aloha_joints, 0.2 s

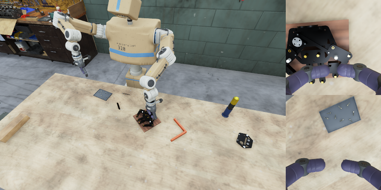R joints 131 33 -121 109 -73 28 106, 381 -271 252, 0 0 -100, 58 81 0, 21, tips 0 -19 130, 0 19 131. L joints 98 15 -127 51 -65 26 -3, 514 287 93, 0 0 -100, 68 73 0, 9, tips 0 13 130, 0 -13 130. Torso joints 485. Base. Camera 1051 428 916, -64 -23 -73, -29 96 -5
[1.712, 0.258, -2.211, 0.894, -1.143, 0.458, -0.051, 0.08, 0.000, 0.013, 0.130, 0.000, -0.013, 0.130, 2.282, 0.581, -2.107, 1.896, -1.271, 0.488, 1.856, 0.17, 0.000, -0.019, 0.130, 0.000, 0.019, 0.131, 0.485, 0.000, 0.000, 0.000]

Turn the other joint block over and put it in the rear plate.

[1.712, 0.259, -2.212, 0.893, -1.142, 0.459, -0.053, 0.00, 0.000, 0.009, 0.128, 0.000, -0.006, 0.127, 2.282, 0.579, -2.106, 1.895, -1.271, 0.489, 1.857, 0.17, 0.000, -0.020, 0.130, 0.000, 0.018, 0.131, 0.485, 0.000, -0.046, -0.001]
